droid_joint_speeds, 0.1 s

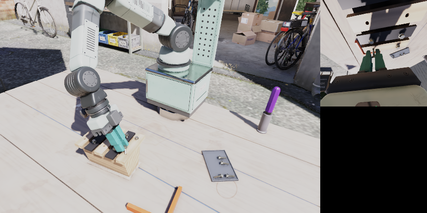R joints 28 56 40 99 -7 40 -95, 482 68 153, -10 46 -88, -98 -19 1, 14. Camera 817 419 596, -72 -45 -53, -55 84 2

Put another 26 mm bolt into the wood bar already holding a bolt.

[-0.01, 0.03, -0.01, 0.00, -0.01, -0.02, -0.01, 1.00]
